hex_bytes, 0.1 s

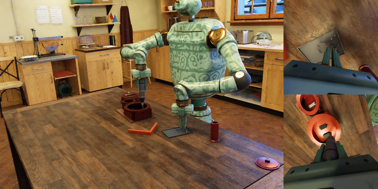R -25 425 1544, -2 100 -1, 97 2 24, 36. L 191 581 1297, 1 100 0, 94 0 -33, 7. Base. Camera 615, -2 29 96, 100 6 0

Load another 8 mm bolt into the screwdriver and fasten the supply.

800800800800800800C45802800838800800800EBB800800800
